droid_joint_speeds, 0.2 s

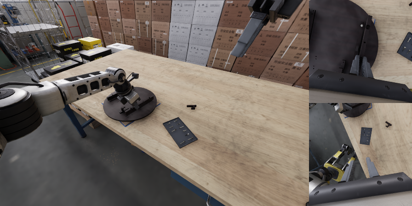R joints 134 63 -101 95 -53 107 8, 378 -291 378, -2 27 -96, 54 -81 -24, 34. L joints 84 3 -98 48 -84 60 -16, 599 -29 61, 19 -29 -94, -86 -51 -1, 9. Torso joints 350. Base. Head -13 40. Camera 123 -19 472, 75 -17 -64, -22 -97 0

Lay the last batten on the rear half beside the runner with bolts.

[0.00, 0.00, 0.00, 0.00, 0.00, 0.00, 0.00, 0.69, -0.02, -0.02, 0.00, -0.05, 0.01, 0.00, -0.02, 0.95, 0.000, 0.000, 0.000, 0.00, 0.00, 0.00]
